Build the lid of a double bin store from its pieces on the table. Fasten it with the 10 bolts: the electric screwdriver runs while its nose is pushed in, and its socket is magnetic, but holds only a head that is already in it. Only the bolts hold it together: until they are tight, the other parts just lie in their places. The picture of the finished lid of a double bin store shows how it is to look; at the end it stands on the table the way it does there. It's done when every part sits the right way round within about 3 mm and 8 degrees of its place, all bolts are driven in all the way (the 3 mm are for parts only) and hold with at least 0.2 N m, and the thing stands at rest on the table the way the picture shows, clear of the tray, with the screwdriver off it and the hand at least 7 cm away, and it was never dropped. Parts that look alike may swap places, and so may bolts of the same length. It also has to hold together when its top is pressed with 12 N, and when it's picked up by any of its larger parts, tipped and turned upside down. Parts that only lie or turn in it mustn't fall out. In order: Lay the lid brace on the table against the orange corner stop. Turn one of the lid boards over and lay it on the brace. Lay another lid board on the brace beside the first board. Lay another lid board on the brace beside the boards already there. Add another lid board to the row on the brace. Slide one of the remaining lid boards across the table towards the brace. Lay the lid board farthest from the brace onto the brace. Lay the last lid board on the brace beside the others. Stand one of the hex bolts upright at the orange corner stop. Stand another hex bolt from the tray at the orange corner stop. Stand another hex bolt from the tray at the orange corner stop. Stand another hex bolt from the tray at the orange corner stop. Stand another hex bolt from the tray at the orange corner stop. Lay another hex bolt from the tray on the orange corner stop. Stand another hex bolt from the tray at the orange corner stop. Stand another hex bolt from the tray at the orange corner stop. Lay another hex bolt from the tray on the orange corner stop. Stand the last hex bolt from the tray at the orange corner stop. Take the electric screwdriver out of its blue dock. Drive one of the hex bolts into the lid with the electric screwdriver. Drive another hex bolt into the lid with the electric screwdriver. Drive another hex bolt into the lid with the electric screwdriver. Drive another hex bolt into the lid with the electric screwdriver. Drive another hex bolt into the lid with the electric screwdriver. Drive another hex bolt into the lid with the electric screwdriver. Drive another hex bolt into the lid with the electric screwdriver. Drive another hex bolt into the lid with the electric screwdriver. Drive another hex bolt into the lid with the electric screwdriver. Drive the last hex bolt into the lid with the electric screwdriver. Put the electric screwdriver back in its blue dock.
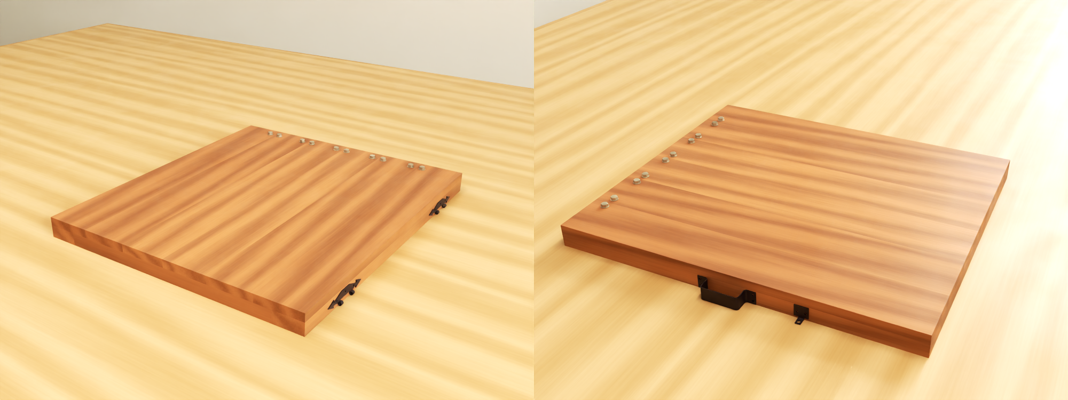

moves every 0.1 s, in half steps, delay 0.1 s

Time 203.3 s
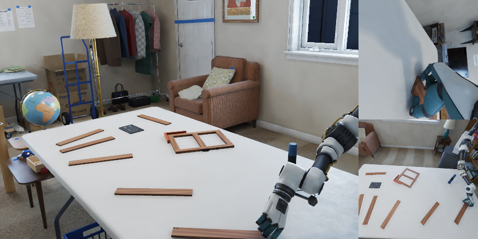C517 R556671490442581508487500401024t515520607i516575607m506544566r490541559l479541553e645618564

Rr500501498l500501498
Rm500501498
Rr500501499
Rr500501499
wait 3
R511496509
R519494517500504500500
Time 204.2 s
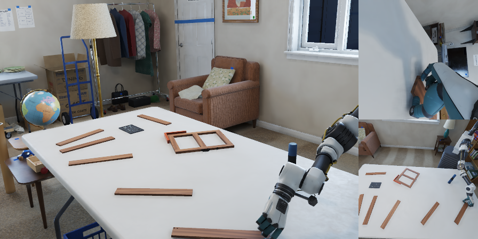C517 R556671490442581508487500401025t515520607i516575607m506545563r490543556l478542551e644618565

R532492526500510500500i502489497
R544490535500514500500
R553490541500516500500
R557490542500516500500
R559494544500518500500t501511496i501490497
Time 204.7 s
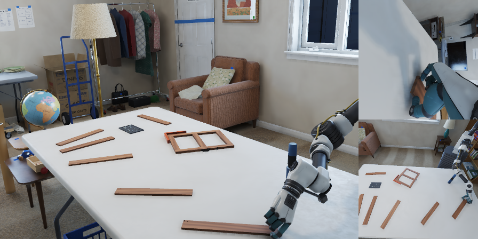C517 R567670499443581514476500403025t516520607i517574607m506545563r490543556l478542551e639620585

R561496544500518500500
R559496544500518500500
R557496540500516500500
R551498537500516498500
R546498533500516498500
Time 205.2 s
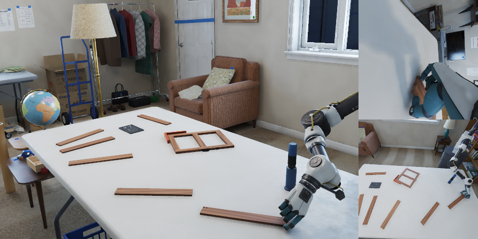C517 R581670509445581521463499407025t516520607i517574607m506545563r490543556l478542551e634613598

R538496530500514500500
R532498526500510500500
R526498522502508500500
R519498517502506500500
hold
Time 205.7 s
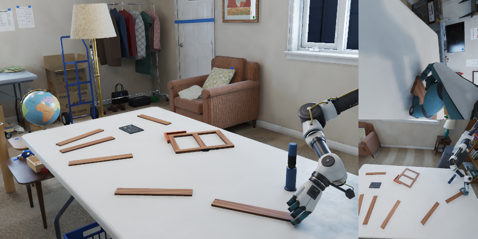C517 R588671515447581526455499411025t516520607i517574607m506545563r490543556l478542551e632608602

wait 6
Rt501509498i501491498
Rt500504499i500496499
Rt500499500i500501500
Rt498497500i500503500
Rt499496500i500504501
hold
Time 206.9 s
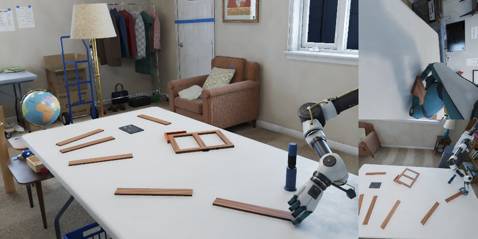C517 R588671515447581526455500411028t514518607i517577607m506545563r490543556l478542551e632607602

R502496502t501498500i500501500m500500502r500499501l500499501
hold
hold
Rr500500501
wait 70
R502494502
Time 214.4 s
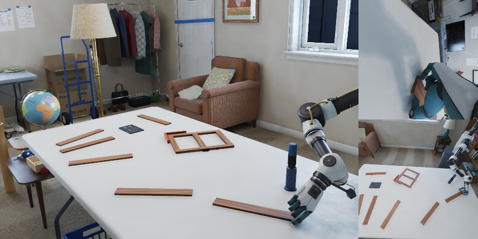C517 R588671515447581526455500411031t515516607i517578607m506545565r490542558l478541552e632607602

R502490502
R502486502m500499502r500500502l500500502
R502482502m500499505l500500503
R500478502t501500500m500499507r500499506l500499503
R502478500m500500506l501497504e474416476
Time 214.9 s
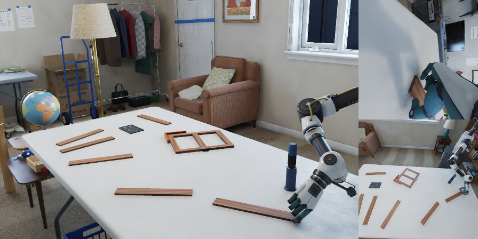C517 R588668515447581526455499411030t515516607i517578608m506544569r490541560l478541555e628599600

R506476494m500500504r500499505l501498503e489462485
R509482491i499500500m500500503l501499504e502506498
R506488496r500500502l500500502
hold
R500494502500500500500
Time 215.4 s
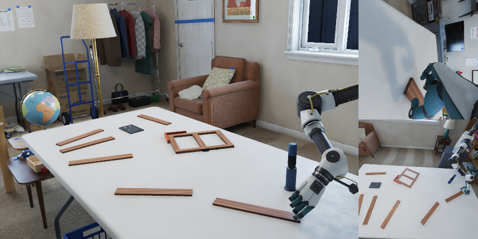C517 R589666514447581526455500411030t516516607i516578607m506543574r490540566l479539559e627595598

Rl500501501
hold
hold
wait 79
R500494498
R499494490
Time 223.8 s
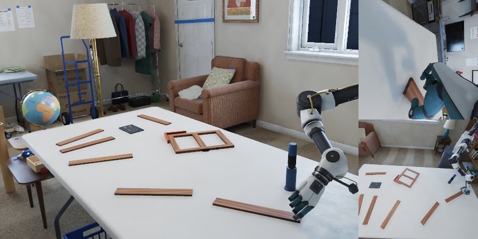C517 R589665514447581526455500411030t516516607i516578608m506544574r490540566l478539560e627596598

R503494480
R504494472
R504490464
R503486456
R505478460
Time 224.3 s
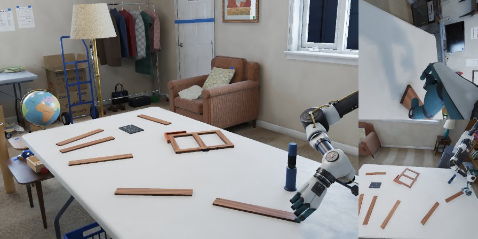C517 R589664507448581527455500411030t516516607i516578608m506544574r490540566l478539560e637618594

R508470469
R510464469498496500500
R517466455496490496500
R524470434494482494500
R531474416493474492500
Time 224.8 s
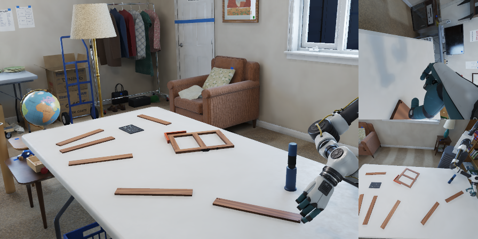C517 R592658496448582523459499409030t516516607i516578608m506544574r490540566l478539560e642624585

R534480408493468490500
R534486406491466489500
R532490408491464487500
R530490412493466486500
R529492420493468488500
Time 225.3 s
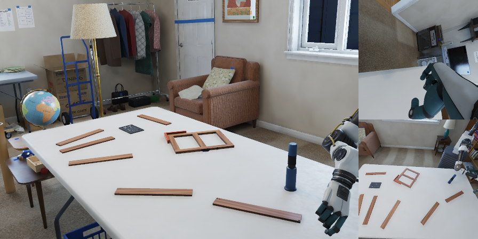C517 R600655472453588504485497401030t516516607i516578608m506544574r490540566l478539560e651627566

R527496428493472490500
R524498436495476490500
R520498445497480492500
R517496453498484494500
R517498461498488496500
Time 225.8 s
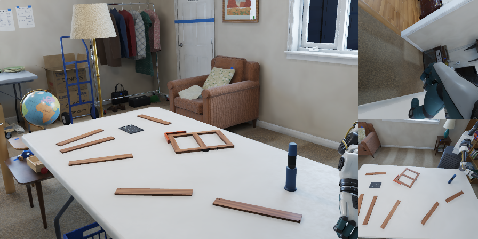C517 R606656454461592492506495400030t516516607i516578608m506544574r490540566l478539560e658623551

R514498469498492496500
R511498479498494498500
R505496490
R504496496
hold
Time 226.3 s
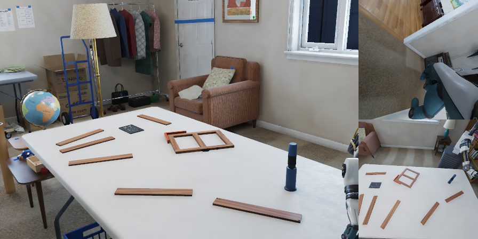C517 R608656448463592489512493401030t516516607i516578608m506544574r490540566l478539560e661620545

R502496502500500500500
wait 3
R502494504
B501501497
B502503487
B505505472
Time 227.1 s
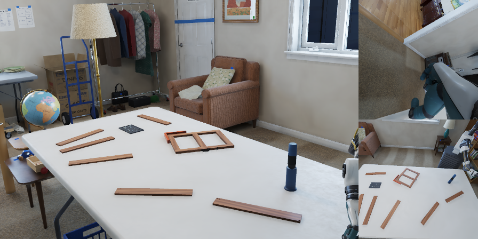C517 R607656448463592490511493401030t516516607i516578608m506544574r490540566l478539560e661620546

B507508458
B510511447
B511512437
B513513429
B513514426
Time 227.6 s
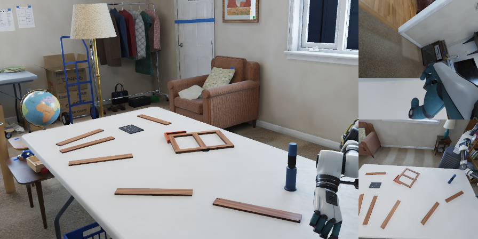C517 R586656473462592497493493400030t516516607i516578608m506544574r490540566l478539560e656620560

B513514426
B513514429
B512513434
B510511443
B508509454
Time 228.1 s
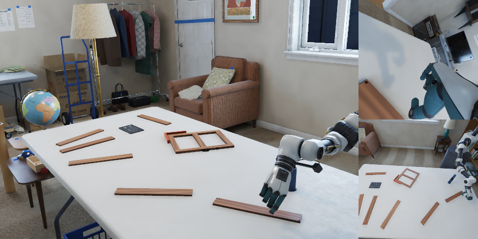C517 R563656514463592506467493406030t516516607i516578608m506544574r490540566l478539560e654620580

B506506468
B503503482
hold
hold
hold
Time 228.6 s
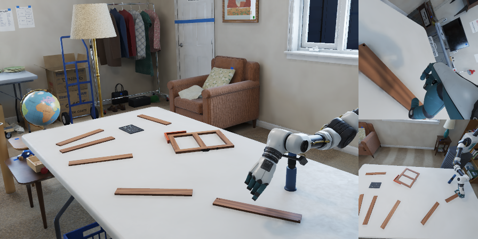C517 R559656527463593509460493409030t516516607i516578608m506544574r490540566l478539560e654620584

hold
hold
hold
hold
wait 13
R500492506
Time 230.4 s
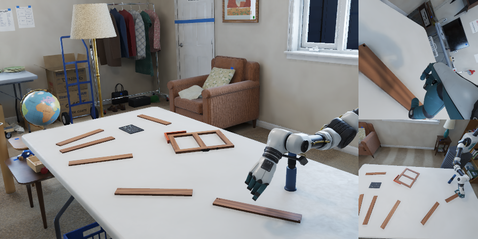C517 R559656527463592509460493409030t516516607i516578608m506544574r490540566l478539560e654620584

R497490510500502500500
R497494510
R500500506
R502502502
hold
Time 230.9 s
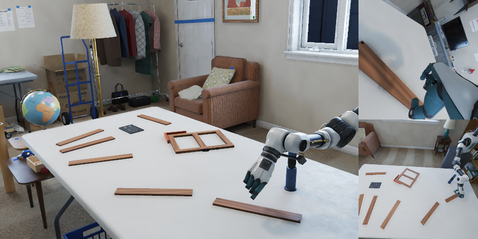C517 R558656529463593510459494409030t516516607i516578608m506544574r490540566l478539560e653619585

hold
R504494502
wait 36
R504496502
R506510502
R506526502
R508542501
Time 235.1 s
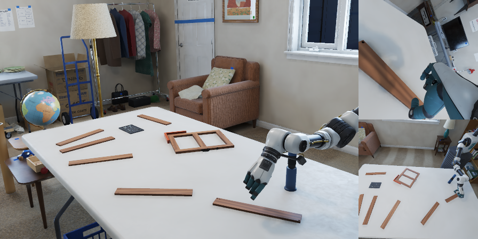C517 R558658529463593510459493409030t516516607i516578608m506544574r490540566l478539560e654620585

R508548503500502500500
R506546504
R504538504
R504526502500500502500
R506516500
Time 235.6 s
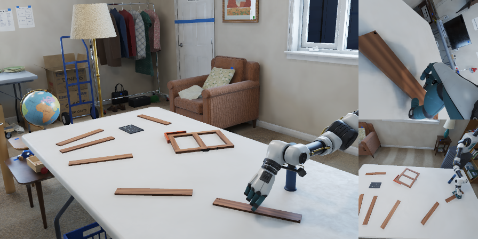C517 R559670529464593510458494409030t516516607i516578608m506544574r490540566l478539560e656622584

R504508502
R504504502
hold
hold
hold
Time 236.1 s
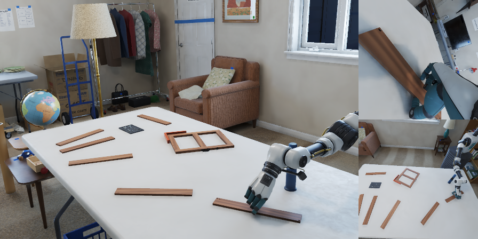C517 R559671529463592510458494409030t515516607i516578608m506544574r490540566l478539560e656622583

Rt501499501
hold
Rt502499501
Rt502501500i500498500
R502502502t501501500
R504500502t501505500i501494499m500500498r500500498l501500498
Rt501511498i501489497m500500497r500500497l501500497
R504498502t501503500i500501500m500500501r500500501l500499500
Rt501502500i500499500m500500501r500500501l500500501
Rt501504499i500496499m500500499r499500500l500500499
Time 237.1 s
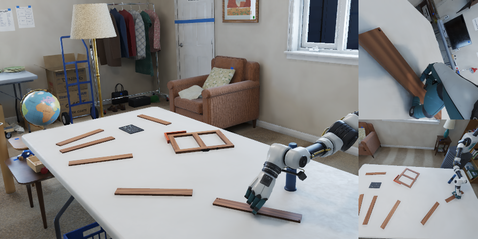C517 R559671529463592510459494409025t515519606i516575607m506543574r490540565l479539559e656623583

Rt501504499i501494499m500500497r500500497
Rt501505499i501494499m500500497
Rt501506499i501494499m500500497r500500497l500500498
Rt501507499i501493499m500500497r500500497l500500498
Rt501508498i501492498m500500497l500501498
Rm500500497r500501498l501501498
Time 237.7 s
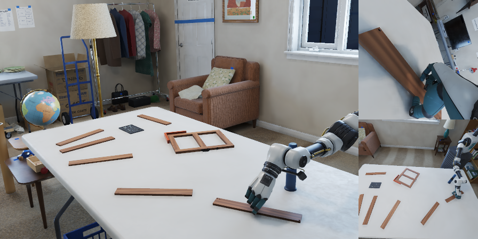C517 R559671529463592510459493409025t515519607i516574607m506544568r490540561l479540555e656623584

Rt501509498i501491497m500500497r500501498l501501498
Rt502510498i502490497l500501498
Rm500501498r499501498
Rt502511497i502489496m500501498l500501498
Rt501512497r500501498
Rm500501498r500501498
Rl500500499
Rr500501499
hold
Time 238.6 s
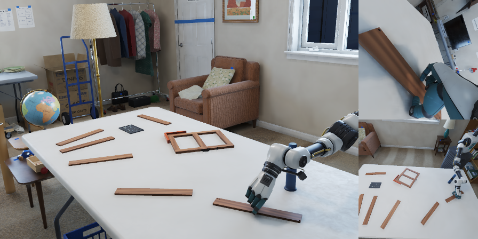C517 R559671529463592510458493409025t516519607i517574607m506545563r490543556l478542551e656623584

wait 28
R504496500
R504492500
R502486500
R502480500
R502474502
R504472504
R504470502
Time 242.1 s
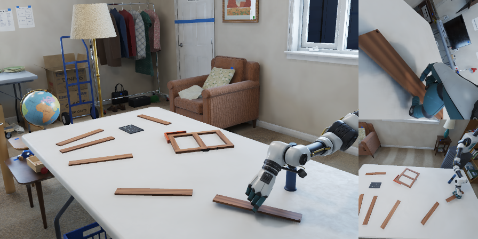C517 R559667529463592510458493409025t516519607i517574607m506545563r490543556l478542551e656623585

R504468502
R502464500
R502462502
R502462500
R504468502
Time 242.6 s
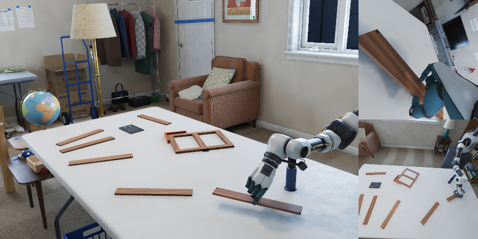C517 R559660529463592510458493409025t516519607i517574607m506545563r490543556l478542551e654622586

R504474502
R504482502
R502488502
hold
hold
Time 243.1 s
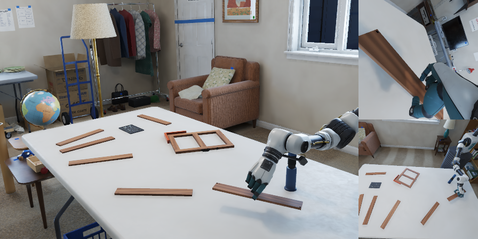C517 R559657529463592510458493409025t516519607i517574607m506545563r490543556l478542551e654621586

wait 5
R504490500
R504476500e500478496
R504456500e502456494
R504438502498500502500e503432492
R506436502e505420490
R504436502500500500500e507414487
